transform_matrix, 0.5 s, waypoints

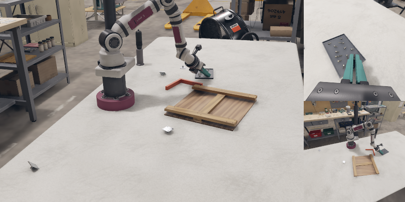R 341 413 778, 37 67 -64, 87 -49 0, 6. Camera 624 -1317 1419, -30 86 -41, 95 31 -4
matrix: 0.315 0.872 0.373 0.341 0.558 -0.489 0.670 0.413 0.767 -0.003 -0.641 0.778; gripper: 0.006

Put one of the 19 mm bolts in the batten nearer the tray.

matrix: 0.203 0.911 0.360 0.348 0.616 -0.405 0.676 0.404 0.761 0.084 -0.643 0.814; gripper: 0.000
